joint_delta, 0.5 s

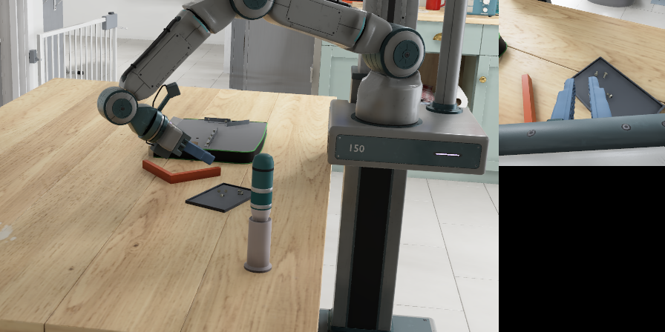R joints 64 66 5 69 -1 103 3, 287 -388 80, -37 76 -53, 89 45 2, 16. Torso joints 505. Base. Camera 1964 -151 581, -95 -8 -29, -10 99 4

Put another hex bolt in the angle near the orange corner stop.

R410528512492390501424500 B500500500
